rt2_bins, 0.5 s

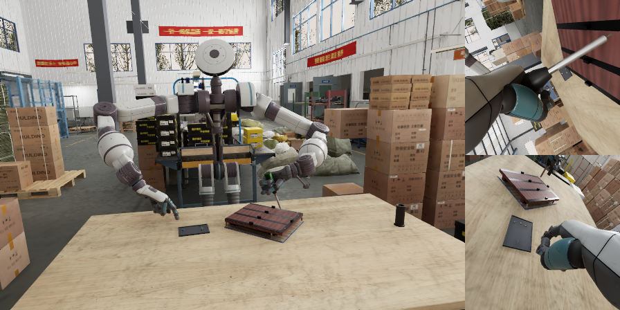R 593 -334 99, 0 0 -100, 26 97 0, 0, tips 44 95 117, 40 136 150, 8 50 80. L 621 148 211, 64 -72 -26, 76 64 11, 0, tips 47 -76 128, 29 -51 81, 8 -50 81. Base. Camera 1887 -156 630, -97 13 -19, 14 99 -3

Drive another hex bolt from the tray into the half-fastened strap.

0 129 126 128 128 128 128 255 128 128 128 128 128 128 128 128 128 127 132 113 126 123 125 255 128 128 128 129 128 128 128 128 128 128 128 128
